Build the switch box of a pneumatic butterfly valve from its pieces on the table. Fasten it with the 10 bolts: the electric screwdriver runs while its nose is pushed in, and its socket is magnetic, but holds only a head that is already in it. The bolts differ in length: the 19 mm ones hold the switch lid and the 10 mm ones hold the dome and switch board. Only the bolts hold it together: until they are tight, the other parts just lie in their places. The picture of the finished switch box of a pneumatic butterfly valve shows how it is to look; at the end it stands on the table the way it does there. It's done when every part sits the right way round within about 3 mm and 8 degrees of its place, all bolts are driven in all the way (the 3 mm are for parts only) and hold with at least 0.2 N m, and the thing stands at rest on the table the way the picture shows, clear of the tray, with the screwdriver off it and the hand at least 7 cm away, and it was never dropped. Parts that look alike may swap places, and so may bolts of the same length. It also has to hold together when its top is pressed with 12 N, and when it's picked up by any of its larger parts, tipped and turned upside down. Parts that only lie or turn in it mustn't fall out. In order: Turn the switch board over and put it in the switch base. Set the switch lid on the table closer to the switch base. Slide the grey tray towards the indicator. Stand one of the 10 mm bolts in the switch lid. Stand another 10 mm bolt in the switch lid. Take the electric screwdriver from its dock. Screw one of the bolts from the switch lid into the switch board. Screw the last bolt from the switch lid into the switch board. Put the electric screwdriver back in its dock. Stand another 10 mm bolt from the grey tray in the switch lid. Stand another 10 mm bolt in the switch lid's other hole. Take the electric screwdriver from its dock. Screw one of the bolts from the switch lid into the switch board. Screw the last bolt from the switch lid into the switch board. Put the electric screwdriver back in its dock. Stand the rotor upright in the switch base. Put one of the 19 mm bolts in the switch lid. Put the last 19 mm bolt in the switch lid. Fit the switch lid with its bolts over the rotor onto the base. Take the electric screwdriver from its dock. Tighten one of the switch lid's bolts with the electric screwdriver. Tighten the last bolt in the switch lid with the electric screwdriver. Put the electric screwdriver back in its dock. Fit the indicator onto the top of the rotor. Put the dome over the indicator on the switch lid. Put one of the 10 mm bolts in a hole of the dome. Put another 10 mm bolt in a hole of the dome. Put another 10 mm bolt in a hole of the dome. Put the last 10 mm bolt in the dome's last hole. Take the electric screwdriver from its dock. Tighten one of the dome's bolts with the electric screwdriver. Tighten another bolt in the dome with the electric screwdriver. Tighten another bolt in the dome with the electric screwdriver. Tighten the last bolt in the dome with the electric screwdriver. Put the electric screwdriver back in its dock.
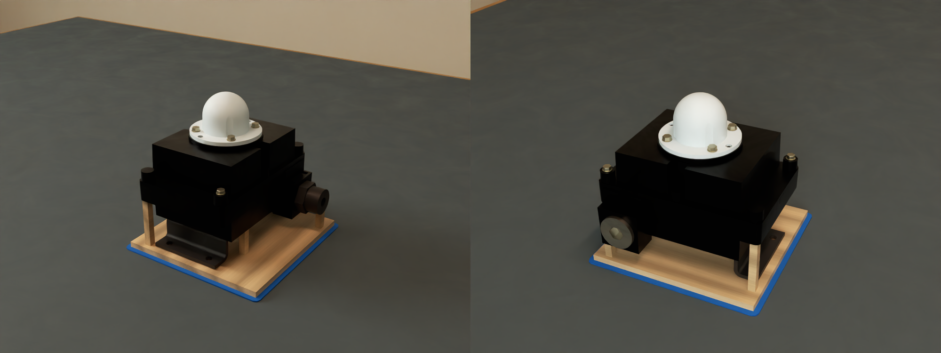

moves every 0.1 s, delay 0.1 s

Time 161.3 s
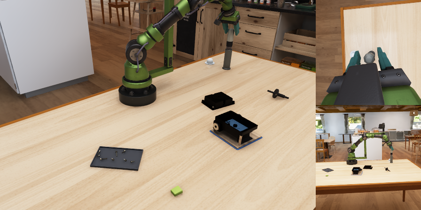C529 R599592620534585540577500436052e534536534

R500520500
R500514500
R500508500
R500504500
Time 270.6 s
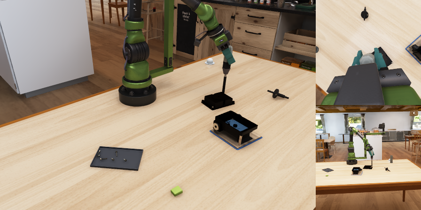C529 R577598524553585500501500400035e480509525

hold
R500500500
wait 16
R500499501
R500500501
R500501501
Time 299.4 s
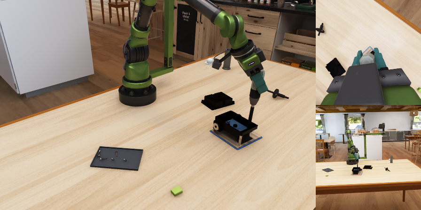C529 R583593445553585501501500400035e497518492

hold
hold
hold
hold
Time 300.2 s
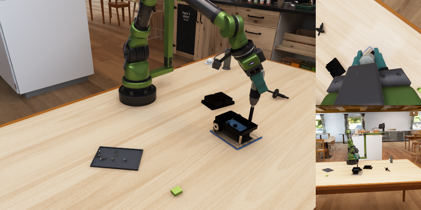C529 R583593445553585501501500400035e497518492

hold
hold
hold
hold
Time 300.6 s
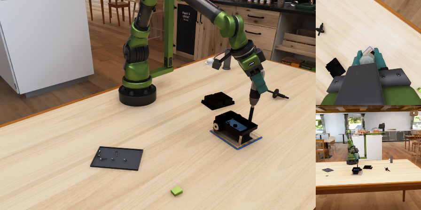C529 R583593445553585501501500400035e497518492

hold
R499504500
hold
R500505500
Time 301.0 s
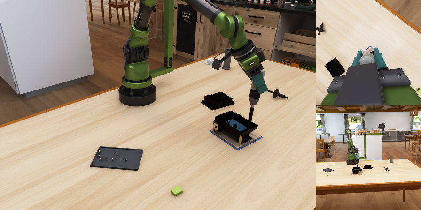C529 R583593445553585501501500400035e496518491

R500505500
hold
hold
R500503500
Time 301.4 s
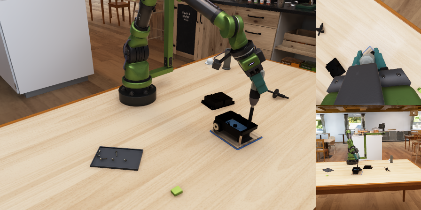C529 R583593445553585501501500400035e496518491

R500501500
R500500500
hold
R499501500
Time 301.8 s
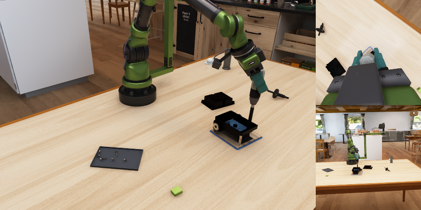C529 R583593445553585501501500400035e496518492

hold
hold
hold
hold
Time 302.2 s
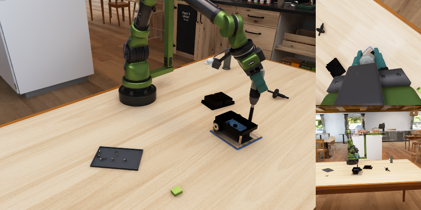C529 R583592445553585501501500400035e496518492

hold
hold
hold
hold
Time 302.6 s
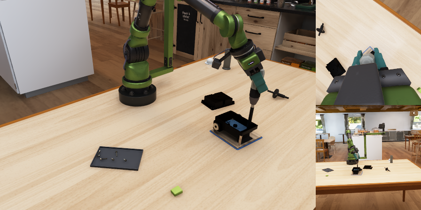C529 R583592445553585501501500400035e496518492

hold
hold
hold
hold
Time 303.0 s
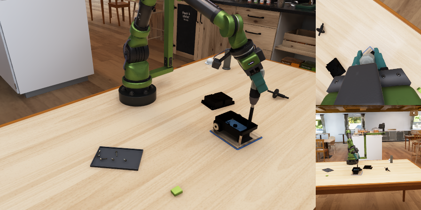C529 R583592445553585501501500400035e496518492

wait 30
R500501500
R500499500
R500494500
R500487500
R500479502
R501476506500499500500
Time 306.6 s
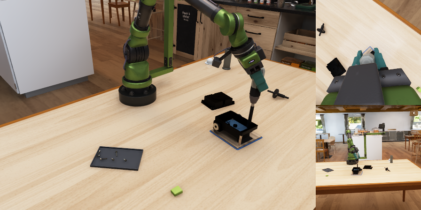C529 R583590445553585501501500400035e496517492

R502475516500497500500
R503477528500496501500
R504482540500495501500
R506487549500493501500
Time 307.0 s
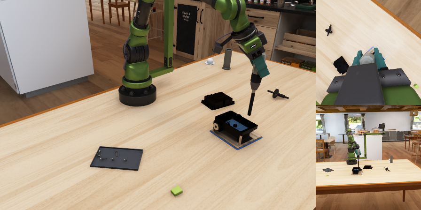C529 R584581452552585502504500400035e494515498

R507491553500492501500
R506492554500492502500
R506493555499492502500
R506494556500492501500
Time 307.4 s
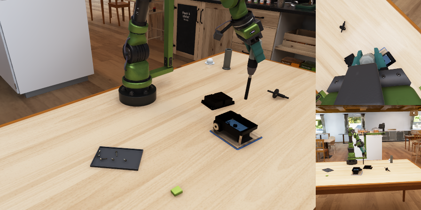C529 R586576474550586508515500401035e491512507

R505495557500492501500
R504494556500492501500
R504494556500492501500
R505493555501492501500
